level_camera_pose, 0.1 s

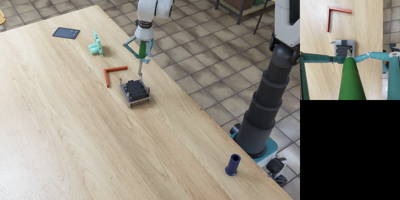R -28 955 1169, -8 100 -3, 99 8 -11, 20, tips 0 -17 165, 14 8 165, -14 8 165. Base. Camera 1141, 1 72 69, 100 -1 0
R493739542492600497599508489020t500500500i500500500m500500500 B500500500

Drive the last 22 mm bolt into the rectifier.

R483738544502600501599498485006t500516492i478486484m517490488
